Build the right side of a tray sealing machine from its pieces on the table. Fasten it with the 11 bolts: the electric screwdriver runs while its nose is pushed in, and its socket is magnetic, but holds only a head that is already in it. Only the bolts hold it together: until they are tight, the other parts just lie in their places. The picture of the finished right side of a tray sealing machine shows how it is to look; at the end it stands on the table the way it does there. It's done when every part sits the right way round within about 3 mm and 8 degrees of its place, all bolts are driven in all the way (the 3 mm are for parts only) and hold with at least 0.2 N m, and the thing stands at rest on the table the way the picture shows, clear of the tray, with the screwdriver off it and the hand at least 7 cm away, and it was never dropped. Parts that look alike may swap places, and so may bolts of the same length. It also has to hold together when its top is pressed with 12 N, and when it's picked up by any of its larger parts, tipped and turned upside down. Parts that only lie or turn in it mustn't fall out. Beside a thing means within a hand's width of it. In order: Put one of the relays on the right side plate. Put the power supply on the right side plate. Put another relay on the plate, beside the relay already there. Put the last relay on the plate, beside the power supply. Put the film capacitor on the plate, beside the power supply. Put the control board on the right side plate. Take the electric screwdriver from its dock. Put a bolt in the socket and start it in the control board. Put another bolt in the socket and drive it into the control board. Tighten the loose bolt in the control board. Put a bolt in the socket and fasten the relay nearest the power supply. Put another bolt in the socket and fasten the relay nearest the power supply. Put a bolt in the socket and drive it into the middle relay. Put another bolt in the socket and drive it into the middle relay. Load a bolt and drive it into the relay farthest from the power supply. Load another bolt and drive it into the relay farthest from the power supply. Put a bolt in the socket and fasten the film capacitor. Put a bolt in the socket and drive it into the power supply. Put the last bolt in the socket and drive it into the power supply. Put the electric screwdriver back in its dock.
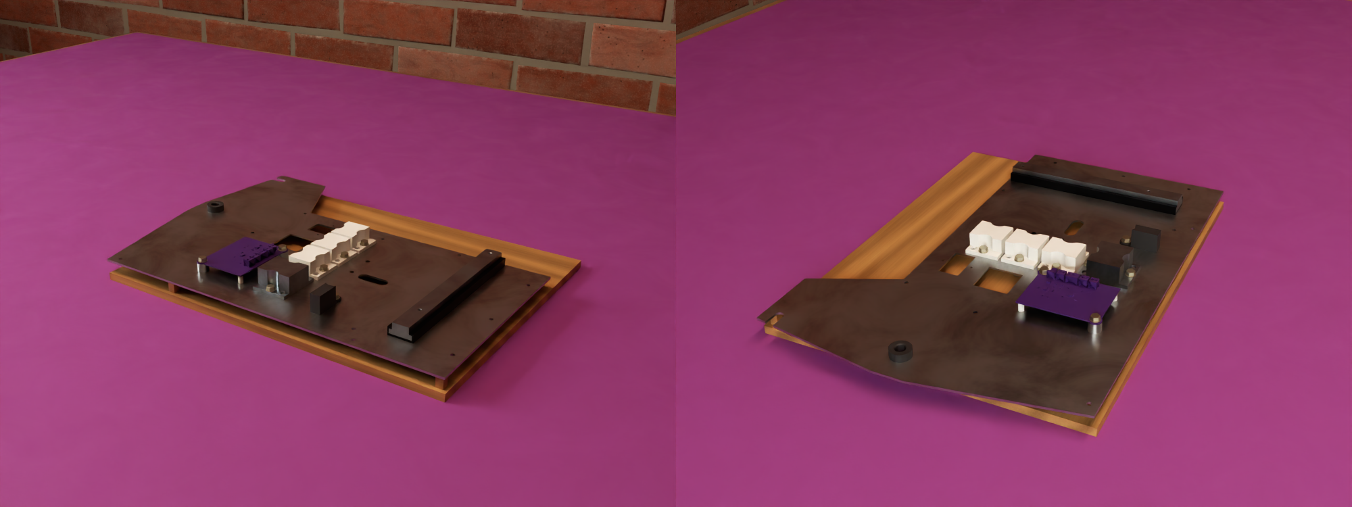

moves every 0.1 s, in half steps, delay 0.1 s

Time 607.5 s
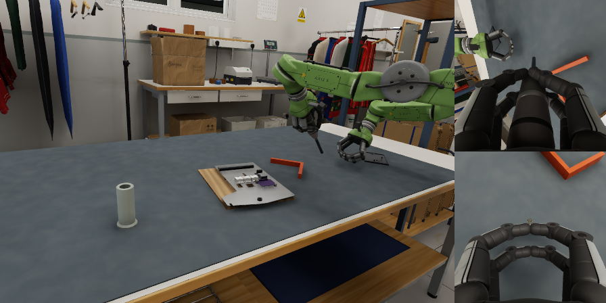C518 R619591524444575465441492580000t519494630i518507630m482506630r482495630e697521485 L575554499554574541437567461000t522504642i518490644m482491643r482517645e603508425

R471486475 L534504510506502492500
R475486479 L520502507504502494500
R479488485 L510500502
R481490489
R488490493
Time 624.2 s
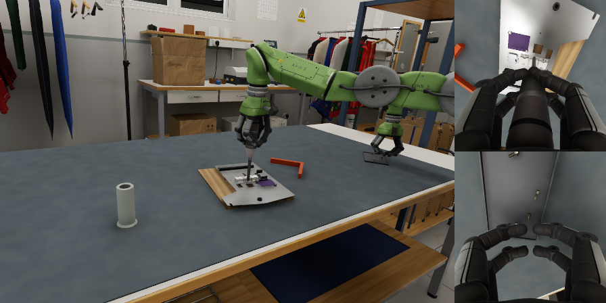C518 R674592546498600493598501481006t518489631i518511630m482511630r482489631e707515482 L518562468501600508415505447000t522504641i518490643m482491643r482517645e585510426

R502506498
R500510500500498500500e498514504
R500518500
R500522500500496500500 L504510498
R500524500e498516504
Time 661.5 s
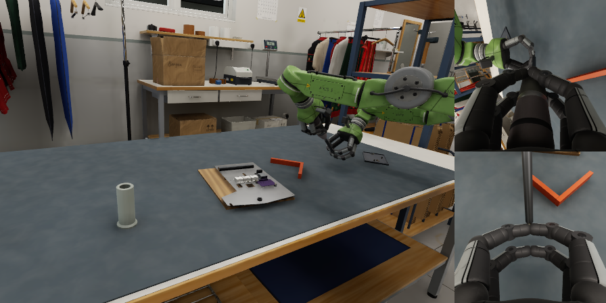C518 R605586518441572464448500585000t518495630i518506630m482506630r482494630e693527483 L582556503559567545443574465000t522504641i518491643m482491643r482517645e605510425

R496492496
R496492496
R498492496
R498492496
R496492496
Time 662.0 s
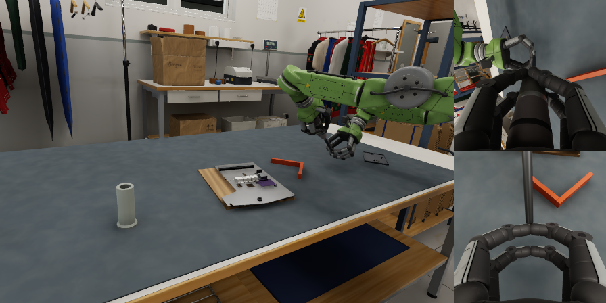C518 R605586517441572464448500585000t518495630i518506630m482506630r482494630e692527482 L582556503559567545443574465000t522504641i518491643m482491643r482517645e605510425

R496490496
R496490496
hold
R496490498
hold
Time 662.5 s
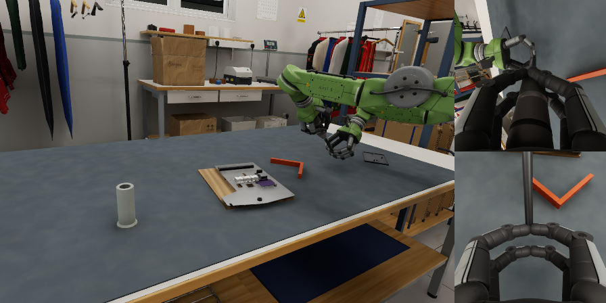C518 R604585517441572464448500585000t518494630i518507630m482506630r482494630e692526482 L582555503559567545443574465000t522504641i518490643m482491643r482517645e605510425

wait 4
R500494498
R502496500
R504498502
R506500504
R510502504
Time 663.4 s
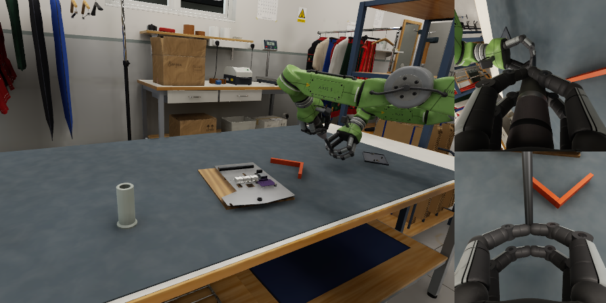C518 R604585517441572464448500585000t518494630i518506630m482506630r482494630e692527482 L582555503559567545443574465000t522504641i518490643m482491643r482517645e605510425

R514506503
R516510503i500496498 Lr500471486
R516510499
R512506497
hold
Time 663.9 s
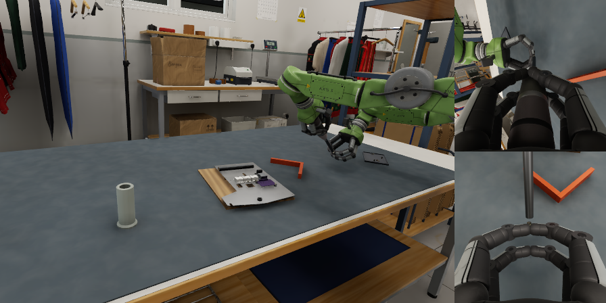C518 R607588518440572464448500585000t518495630i518506630m482506630r482494630e694527482 L583556503559567545443574465000t522504641i518491643m482491643r482517645e605510425

hold
R502500498
Ri500497498
Rr500505498
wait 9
Rt500503499i500496498r500506497
R498496500
R494492500m500494497
R494490498
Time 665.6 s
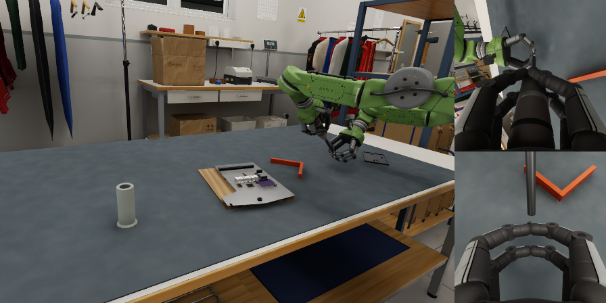C518 R607588518441572464448500585000t518495630i518506630m482506631r482494631e694528482 L582556503559567545443574465000t522504641i518491643m482491643r482517645e605510425

R494488496
R496488496t500503498
hold
R500496498
hold
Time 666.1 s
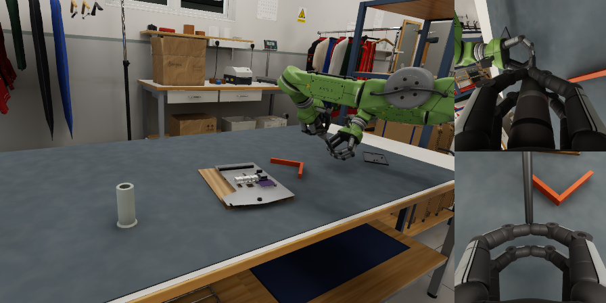C518 R606586518441572464448500585000t518495630i518506630m482506631r482494631e693527482 L582556503559567545443574465000t522504641i518491643m482491643r482517645e605510425

hold
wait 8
R502496498
R500496496
R498496496
R496494496
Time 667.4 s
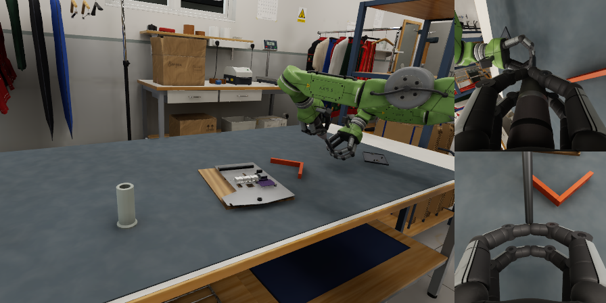C518 R605586517441572464448500585000t518495630i518506630m482506631r482494631e693527482 L582556503559567545443574465000t522504641i518491643m482491643r482517645e605510425

R496492496
R498492496
R498492496
R498490496
R496490496
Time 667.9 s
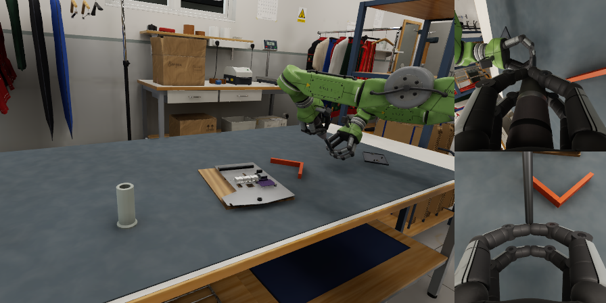C518 R605585517441572464448500585000t518495630i518506630m482506631r482494631e693527482 L582556503559567545443574465000t522504641i518491643m482491643r482517645e605510425

R496490496
R496490496
hold
hold
Ri500495497
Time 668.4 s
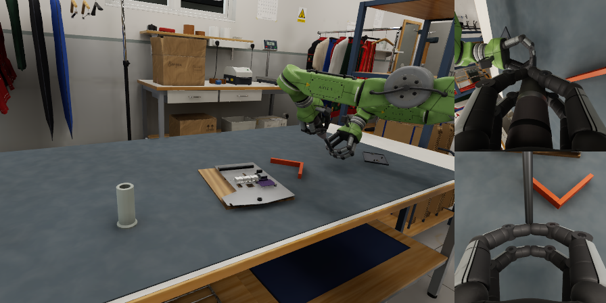C518 R604585516441572464448500585000t518495630i518506630m482506631r482494631e692526482 L582555503559567545443574465000t522503641i518491643m482491643r482517645e605510425

hold
Ri500494497m500493497r500507496
Rt500504497i500493496m500492496r500508495
Rm500491495r500509495
R500494498t500505496i500492495r500510494
R502496500i500491495m500490494
R506498502t500504498i500492496m500491495r500509495
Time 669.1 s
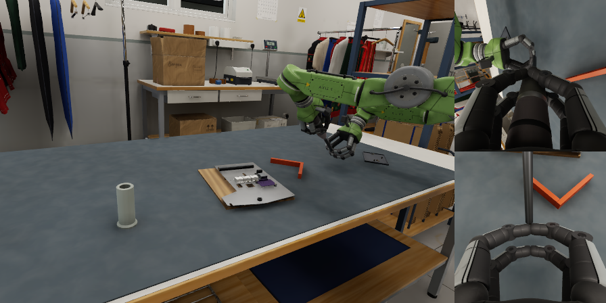C518 R604585516441572464448500585000t518496630i518506630m482506631r482494631e692526482 L582555503559567545443574465000t522503641i518490643m482491643r482517645e605510425

R510502504t501502499i500495497m500494497r500506497
R512508503
R514512503
R516512501
R514508497
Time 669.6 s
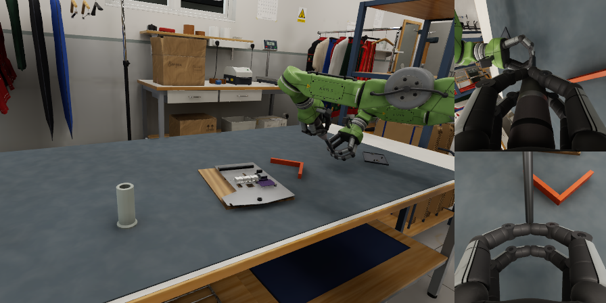C518 R606587518440572464448500585000t519495630i518506631m482506631r482494631e693527482 L583556503559567545443574465000t522504641i518491643m482492643r482517645e606511425

R510504496i500495497
hold
hold
Ri500496498m500495497
hold
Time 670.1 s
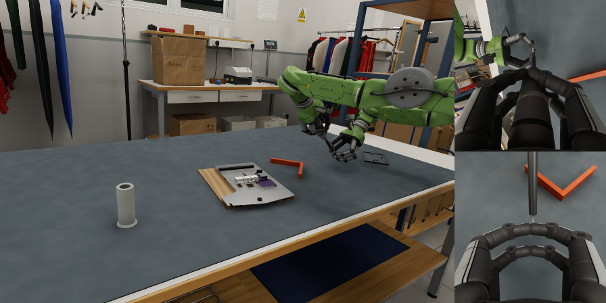C518 R608588517441572464448500585000t519496630i518505630m482506631r482494631e694528482 L582556503559567545443574465000t522504641i518491643m482492643r482517645e605510425

Rr500505497
hold
hold
hold
Ri500497498
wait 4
R504498500t500500499i500498498m500496497r500504497
R508496504t500497500i500501499m500500498r500500498
R517492511506494502500t500494501i500504500m500504500r500496499 L498496496
R527490519514486503500i500505500m500505500r500495500 L490494492498500504500
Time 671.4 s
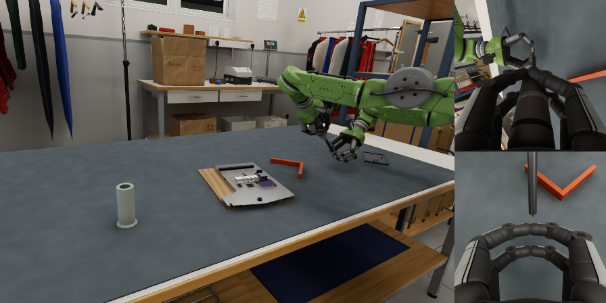C518 R608588518441572464448500585000t519495629i518506630m482506630r482494630e695528482 L582556503559567545443574465000t522504641i518491643m482492643r482517645e605510425

R535492524526472507500i500504501 L475490485494500508500e488506505
R537494528538456510500e505502512 L459486478493500512500e482512505
R539496530546444510500 L445484472491500514500
R537496530553436512500 L432482467491500518500
R537500528553432512500 L430484465489500521500
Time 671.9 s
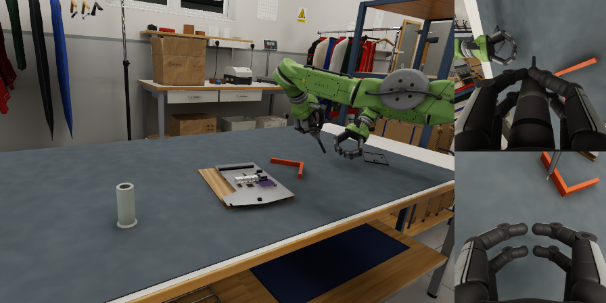C518 R617586525446578467425474561005t519490630i518510630m482511630r482489631e697528484 L573554498553574542437567461000t522504641i518491643m482492643r482517645e602511425

R535498524550430510500 L432482467489500521500
R535496522548428510500 L433484469489500521500
R537498522546426508500 L431488469489498521500
R537500520544424506500 L431488469489498521500
R535500518542424506500 L431488471487500521500
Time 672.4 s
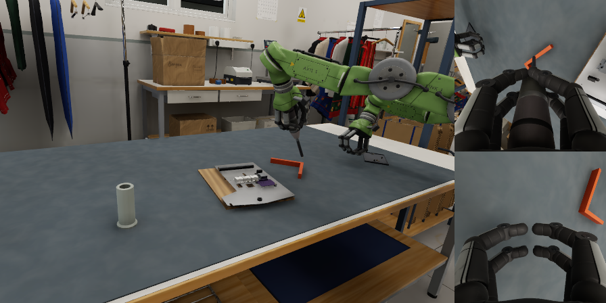C518 R627586533458587474413453485005t519490630i518510631m482511630r482489631e697530485 L553551489539586533427551455000t522504641i518491643m482491643r482517645e594506426

R535500516540422506500 L433488471487500523500
R537502514538420504500 L433490469489500523500
R541504512534420500500 L433492469489500521500
R540502510532420501500 L433492471489500521500
R542504508532418501500 L435492473489500523500
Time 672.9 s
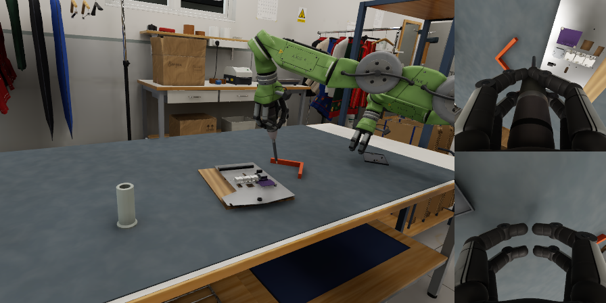C518 R637588537470594481455469417005t519490630i518510631m482511630r482489631e698533485 L533550481523595523419532450000t522504641i518491643m482491643r482517645e585503428

R544504508530418499500 L435490475487500523500
R546504508526418497500 L437494475489500521500
R548508510524416495500 L441502477491500518500
R550510510522414495500 L453512480491500516500
R553510512518414493500 L469516485495500512500
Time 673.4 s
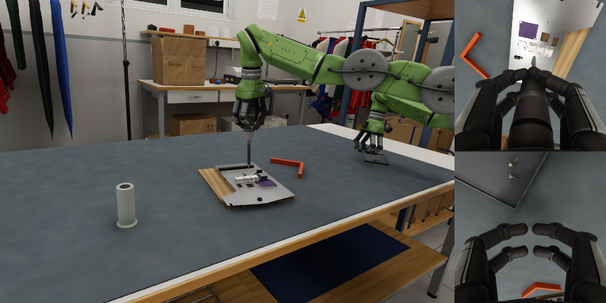C518 R649589540484598489529494404005t519490630i518510631m482511630r482489631e700537483 L514550473507599512415512448000t522504641i518491643m482491643r482517645e578502429

R551508512516422491500 L488516493498500508500
R544504510512430493500 L498514496
R534502506508446494500 L504508498
R524502505506466496500
R514500503504482498500 L502496500
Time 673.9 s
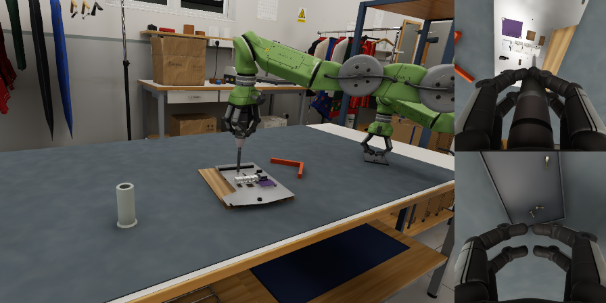C518 R661592544495600495583501444005t519490630i518510631m482511630r482489631e703541481 L509555471501600510415506448000t522504641i518491643m482491643r482517645e577505429

hold
hold
hold
R502498498500500500500
hold
hold
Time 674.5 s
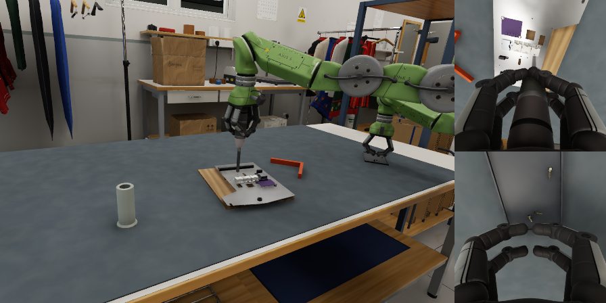C518 R663592544497600496587501451005t519490630i518510631m482511630r482489631e703542481 L509555471501600510415506448000t522504641i518491643m482491643r482517645e577505429

hold
hold
hold
hold
hold
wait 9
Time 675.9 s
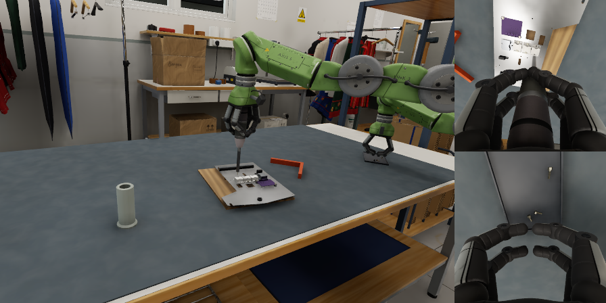C518 R662592544497600496587501451005t519490630i518510631m482511630r482489631e703542481 L509555471501600510415506448000t522504641i518491643m482491643r482517645e577505429

hold
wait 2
L504498498
L504504498
L504510496
L504512496
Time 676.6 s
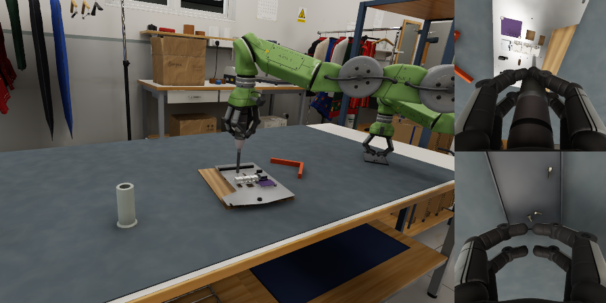C518 R663592544497600496587501451005t519490630i518510631m482511630r482489631e703542481 L509557471501600510415506448000t522504641i518491643m482491643r482517645e577506429

L504510498
L504504500
hold
hold
L504494498
hold
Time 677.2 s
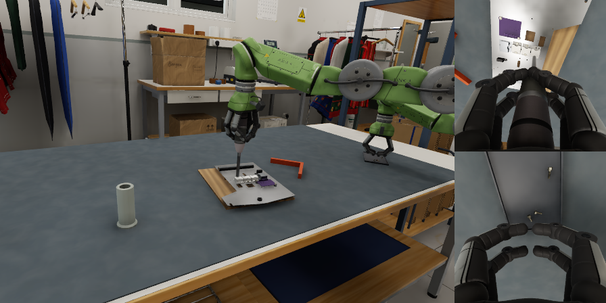C518 R663592544497600496587501451005t519490630i518510631m482511630r482489631e703542481 L509559471501600510415506448000t522504641i518491643m482491643r482517645e577508429

hold
hold
hold
hold
hold
hold
L504496500
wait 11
L504498500
L504504500
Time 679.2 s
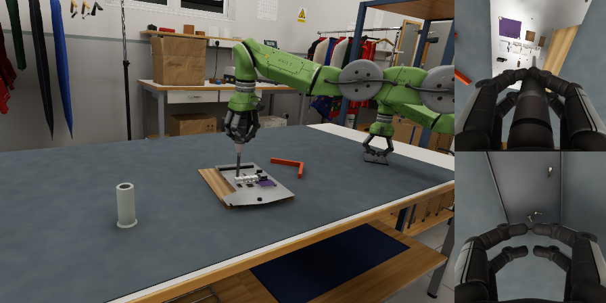C518 R662592544497600496587501451005t519490630i518510631m482511630r482489631e703542481 L509560471501600510415506448000t522504641i518491643m482491643r482517645e577508429

L504508500
L504508498
L504512498
hold
L504510498
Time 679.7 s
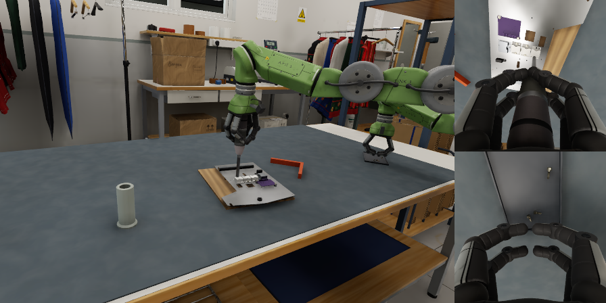C518 R663592544497600496587501451005t519490630i518510631m482511630r482489631e703542481 L509561471500600510415505448000t522503641i518491643m482491643r482517645e577509429

hold
L504510498
L504510498
hold
hold
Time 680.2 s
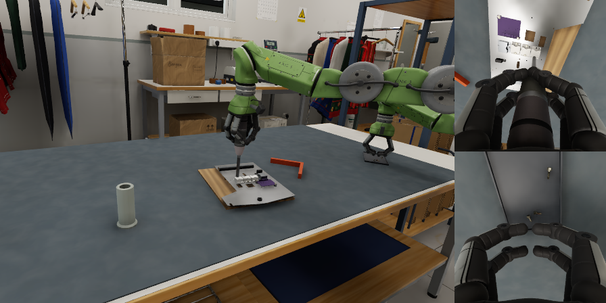C518 R663592544497600496587501451005t519490630i518510631m482511630r482489631e703542481 L509562471500600510415505448000t522503641i518491643m482491643r482517645e577509429

hold
hold
Le500488502
L504510498
hold
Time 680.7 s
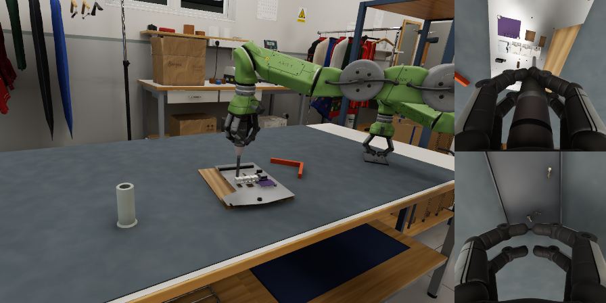C518 R663592544497600496587501451005t519490630i518510631m482511630r482489631e703541481 L509562471500600510415505448000t522503641i518491643m482491643r482517645e577508429

R502504498 L504512498
R502506498500498500500
R502516498500494500500
R502522500500492500500 L504512498
R502526498500492500500
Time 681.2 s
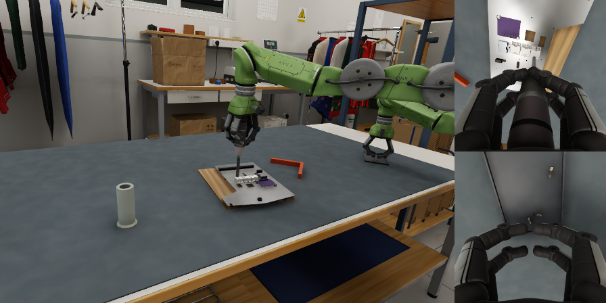C518 R663595544497600496589501454005t519490630i518510631m482511630r482489631e703541481 L509562471500600510415505448000t522503641i518491643m482491643r482517645e577507429

R502526498500494500500
R502520498
R502514498502498500500
R500508498
R500504498
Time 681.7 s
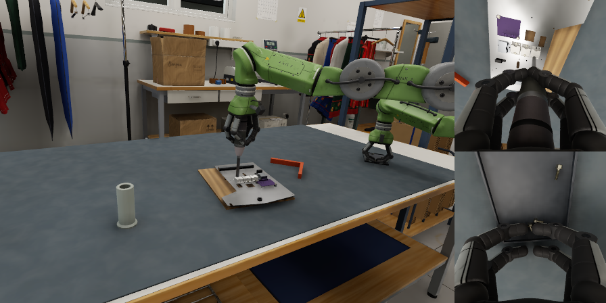C518 R663600544497600496591501457005t519490630i518510630m482511630r482489631e704543480 L509562471500600510415505448000t522503641i518491643m482491643r482517645e577507429

R500504498t499499500
hold
Ri500501501
Rt500501501i500499501m500499500r500502500 L504512498
Rt500504501i500496501m500495500r500505500
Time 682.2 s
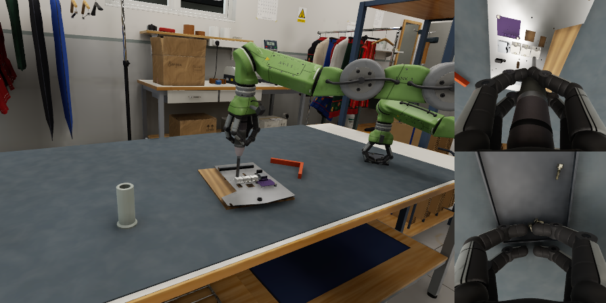C518 R663600544497600497591501457005t518490630i518510630m482511630r482489631e704543480 L509562471500600510415505448000t522503641i518491643m482491643r482517645e578508429

hold
Rt500504500i500496500m500495500r500505500
R502502498498500500500t501500500i500499500m500499499r500502499
Rt500502498i500495497m500496497r500505497
hold
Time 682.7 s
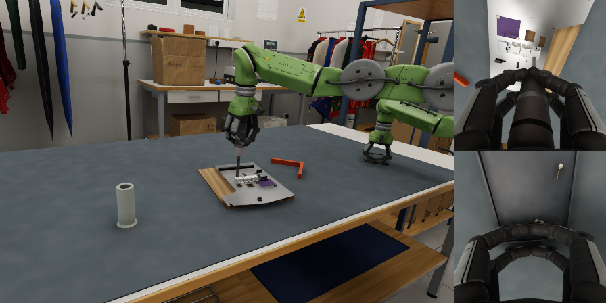C518 R663600544497600496591501458000t519493630i518507630m482507630r482494631e704543480 L509563471500600510415505448000t522503641i518491643m482491643r482517645e578508429

Rm500495497r500505497
Rt500503498i500494497m500494497r500505497
Rt500504498i500493497r500506496
Rm500493496r500507496
Rt500505498i500492496m500492496r500508496
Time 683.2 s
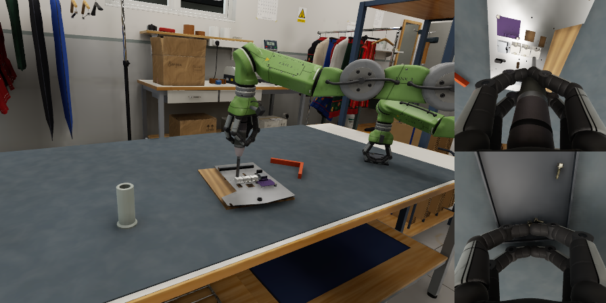C518 R663600544497600496591501458000t518493630i518507630m482506630r482494630e704543480 L509563471500600510415505448000t522503641i518491643m482491643r482517645e578508429

Rt500506497i500491495r500508495 L504510498
R502500500i500490495m500491495r500509495
R502496498t500507496i500489494m500490494r500510494 L504512498
R500488498i500489493r500511493
R500480498t500508495i500488492m500489493
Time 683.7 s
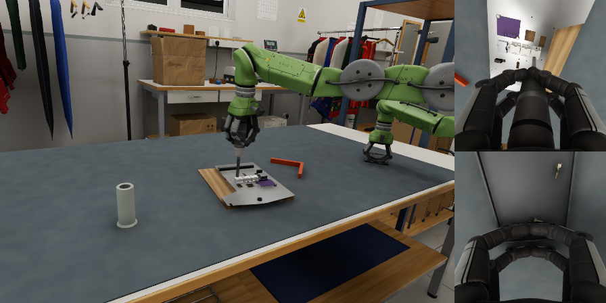C518 R663600543497600496590501457000t518494630i518506630m482506630r482494630e704543480 L509563471500600510415505448000t522502641i518490643m482492643r482518645e578508429

R500476498i500487491m500488492r500512492
R500478500t500508494m500487492r500513492 L504510498498500498500
R500482500
R500490500 L504512498
R500496500i500486491
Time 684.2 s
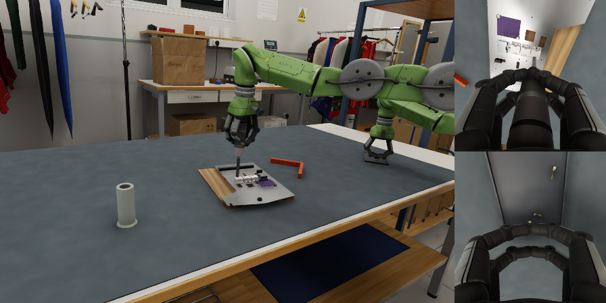C518 R663595543497600496591501458000t518494630i518506630m482506629r482495629e704542480 L509563472500600510415505448000t522503641i518490643m482491643r482517645e577507429

hold
hold
hold
hold
L504510496
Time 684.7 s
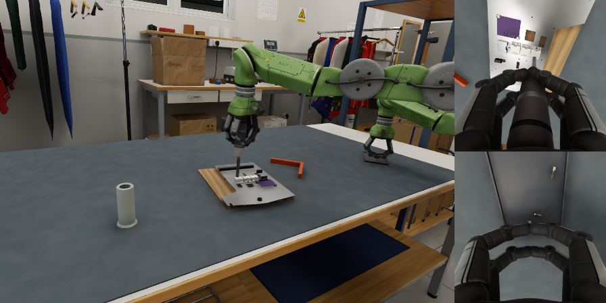C518 R663594543497600496591501457000t518494630i518506630m482506629r482495629e704542480 L509563472500600510415505448000t522503641i518490643m482491643r482517645e577507429

L504502496
L506490496
L506476496
L504466498
L502460498
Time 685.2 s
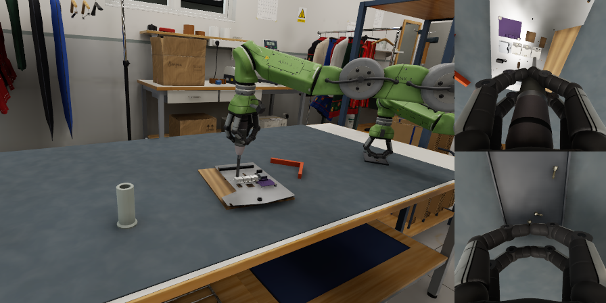C518 R663595544498600496591500457000t518494630i518506630m482506629r482495629e704542480 L509560471501600509415506448000t522503641i518491643m482491643r482517645e578507429

L506472498
hold
L502494500
hold
hold
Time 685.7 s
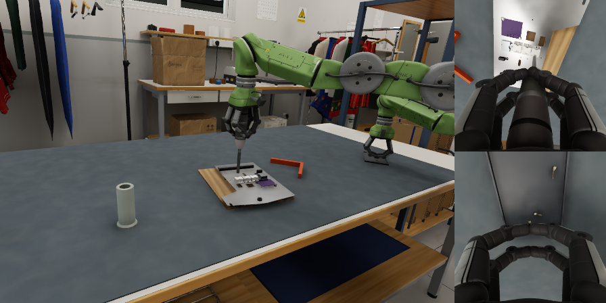C518 R663594544498600496591501457000t518494630i518506630m482506629r482495629e704542480 L509556471501600509415506448000t522503641i518491643m482491643r482517645e577504429

hold
hold
Ri500486490
hold
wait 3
Rt501508495
